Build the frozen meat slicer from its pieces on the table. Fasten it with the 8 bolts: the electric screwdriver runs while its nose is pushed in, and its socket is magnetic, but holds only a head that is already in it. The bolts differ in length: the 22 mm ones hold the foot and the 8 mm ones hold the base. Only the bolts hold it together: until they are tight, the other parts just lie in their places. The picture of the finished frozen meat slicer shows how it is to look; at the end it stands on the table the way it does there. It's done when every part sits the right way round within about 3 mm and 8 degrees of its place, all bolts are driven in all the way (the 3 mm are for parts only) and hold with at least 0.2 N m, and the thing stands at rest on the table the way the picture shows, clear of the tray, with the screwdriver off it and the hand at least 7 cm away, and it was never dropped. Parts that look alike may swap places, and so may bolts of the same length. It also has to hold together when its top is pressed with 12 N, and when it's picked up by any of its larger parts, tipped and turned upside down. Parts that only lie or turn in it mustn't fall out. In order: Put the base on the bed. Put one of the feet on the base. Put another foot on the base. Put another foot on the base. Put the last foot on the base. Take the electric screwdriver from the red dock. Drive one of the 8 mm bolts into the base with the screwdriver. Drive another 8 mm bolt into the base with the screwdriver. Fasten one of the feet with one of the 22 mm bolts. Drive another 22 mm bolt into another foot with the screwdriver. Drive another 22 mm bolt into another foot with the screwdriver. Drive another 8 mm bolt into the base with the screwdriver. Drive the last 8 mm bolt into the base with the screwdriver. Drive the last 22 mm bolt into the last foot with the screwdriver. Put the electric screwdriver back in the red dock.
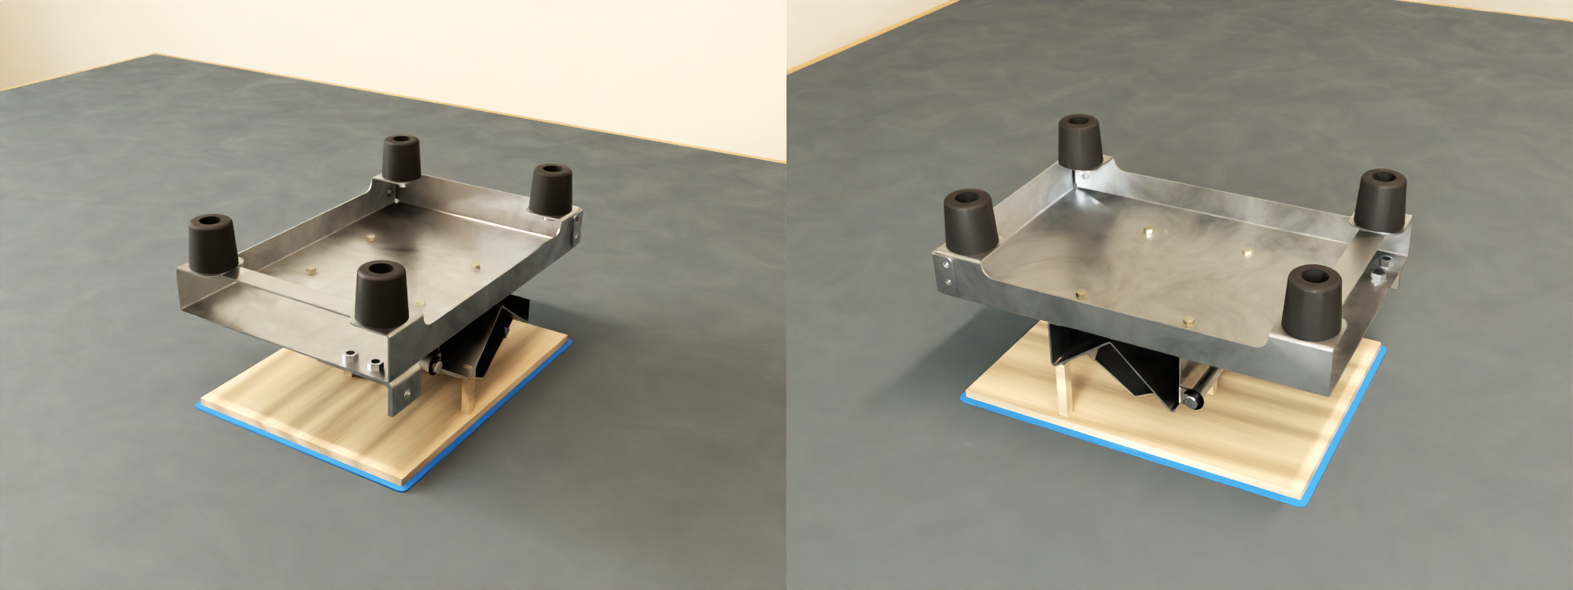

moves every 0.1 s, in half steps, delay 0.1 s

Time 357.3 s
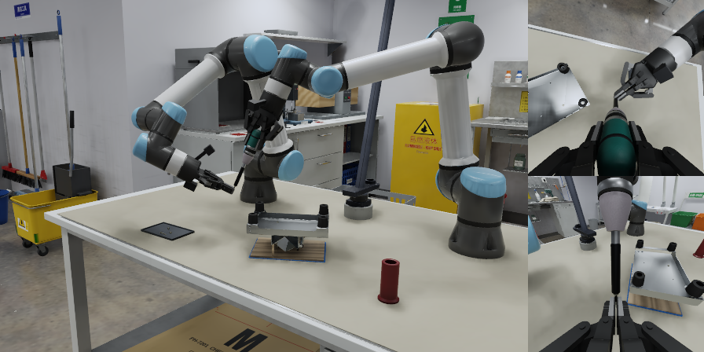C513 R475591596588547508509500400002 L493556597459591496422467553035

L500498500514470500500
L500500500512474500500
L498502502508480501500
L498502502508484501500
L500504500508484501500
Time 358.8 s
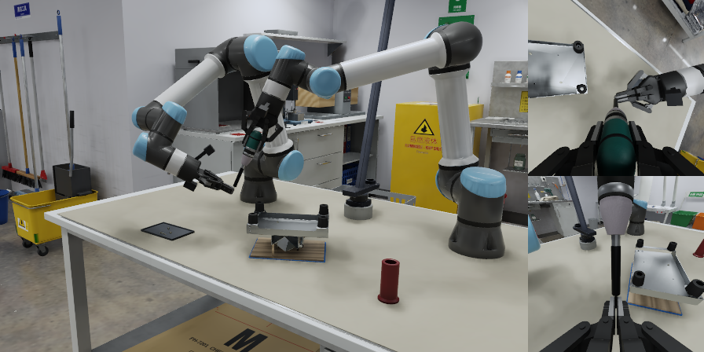C513 R475591596588547508509500400001 L492557597460591496412462528035

L498504498475556497500
L496502501475556497500
L496502501475556497500
L498504500476556499500
L500504500476558499500
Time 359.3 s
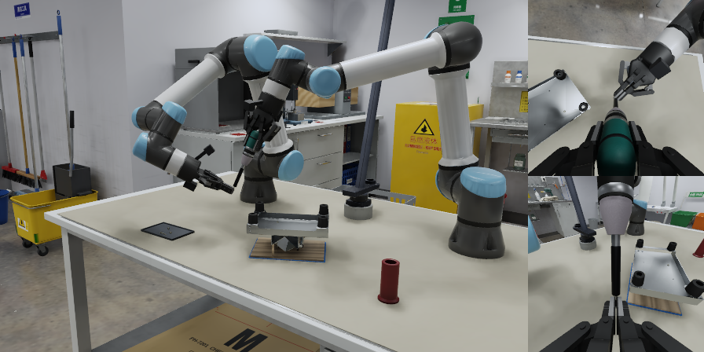C513 R475591596588547508509500400002 L492557597460592497438476575035

L500504500476556499500
L498504502476554499500
L498502502475554497500
L498502500488530498500
L498502498506486501500
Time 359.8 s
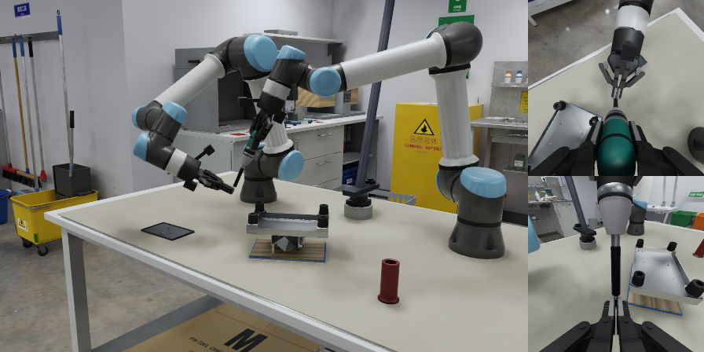C513 R475591596588547508509500400002 L492557597460592496476493597035

L500504498519456503500
L500502498523446503500
L498502498525446503500
L498502498525446503500
L498502500525444503500
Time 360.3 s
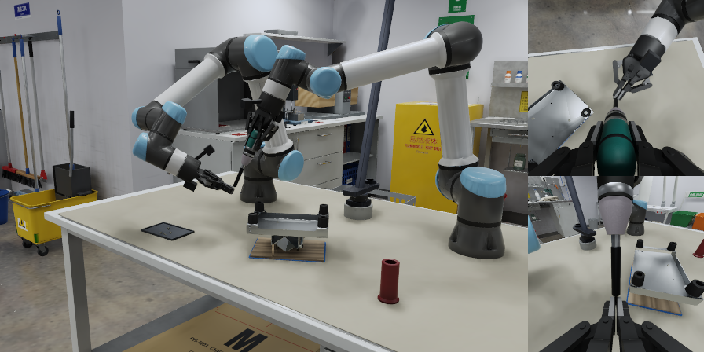C513 R475591596588547508509500400002 L492557597460592497436475573035

L500502500525444503500
L500504500525446503500
L500504500525446503500
L500504500518458501500
L498502500510480501500
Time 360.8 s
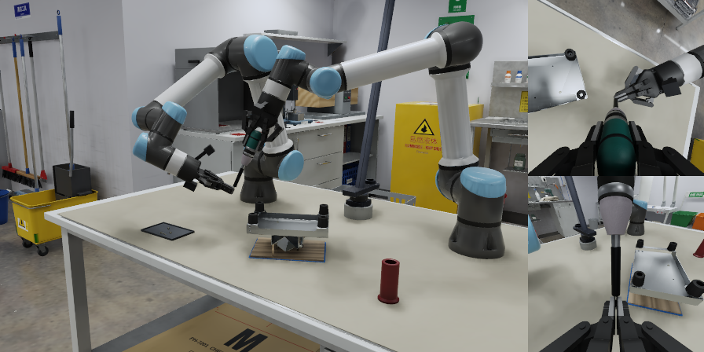C513 R475591596588547508509500400001 L492557597460592496412463530035

hold
hold
L500504500500500502500
hold
hold
